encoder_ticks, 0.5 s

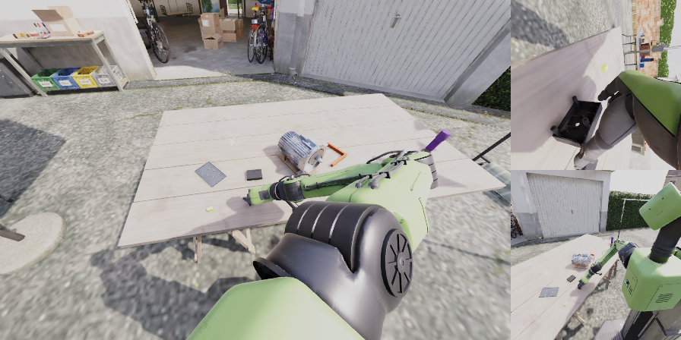R joints -46 69 120 -16 -1, 362 -353 60, 55 -37 -75, 49 87 -7, 66, tips 15 -9 124, 15 101 125, 6 43 74, -10 40 66. Torso joints 703. Base. Head -48 50. Camera 102 -58 694, 43 -48 -77, -74 -67 0
1523,2838,3417,1860,2035,66,15,-9,124,15,101,125,6,43,74,-10,40,66,703,0,0,2048,1502,2616

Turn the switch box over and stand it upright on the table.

1544,2749,3359,1953,1957,66,15,-9,124,15,102,125,6,43,74,-10,40,66,703,0,0,2048,1503,2616
